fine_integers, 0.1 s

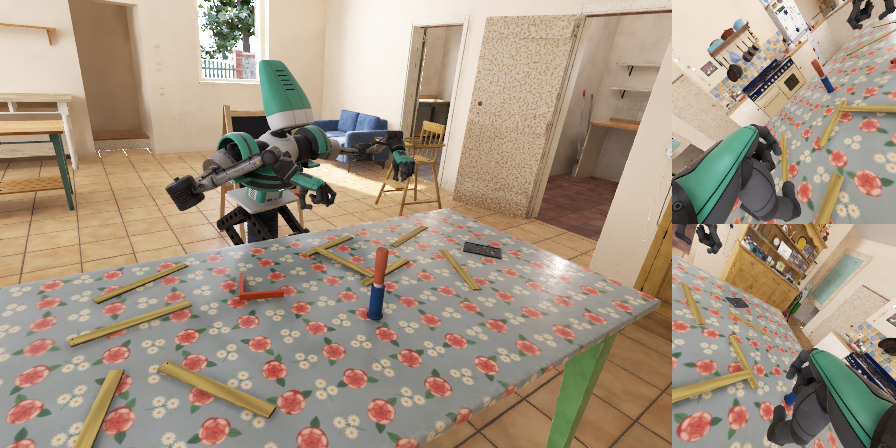R 551 -237 1006, 20 15 -97, 79 56 25, 25, tips 17 19 107, 16 75 108, 6 43 74, -10 40 66, -21 39 59. L 551 243 1006, 21 -15 -97, -79 55 -26, 24, tips 17 -19 106, 17 -74 107, 6 -43 74, -10 -40 66, -21 -39 59. Base. Camera 1309 -1072 1424, -59 71 -38, 76 65 6
55122,-23731,100633,13811,26709,3423,2494,1670,1913,10656,1645,7475,10787,638,4340,7446,-972,4024,6621,-2144,3929,5947,55104,24310,100620,-13937,26588,-3478,2436,1678,-1931,10619,1666,-7420,10742,621,-4313,7417,-968,-3970,6643,-2148,-3905,5915,0,0,0

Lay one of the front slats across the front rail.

55000,-23948,100665,13815,26691,3444,2495,1606,1883,10664,1658,7556,10715,639,4326,7380,-973,4029,6628,-2150,3929,5925,54978,24095,100752,-13918,26579,-3475,2408,1666,-1884,10699,1653,-7371,10751,622,-4314,7426,-969,-3974,6657,-2122,-3915,5892,203,1795,610
